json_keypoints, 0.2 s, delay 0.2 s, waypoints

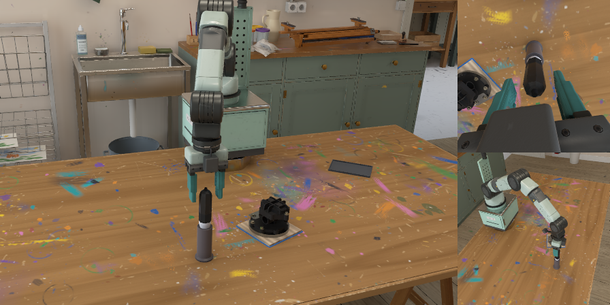R 559 -255 183, 1 0 -100, -2 -100 0, 56. Camera 1626 -619 775, -86 34 -39, 35 94 4
{"arm": {"points": [558.2, -255.7, 303.4, 560.0, -217.0, 183.5, 558.5, -293.5, 183.2]}}

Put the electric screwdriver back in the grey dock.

{"arm": {"points": [560.2, -256.1, 351.9, 560.6, -217.4, 232.1, 559.3, -293.9, 231.8]}}
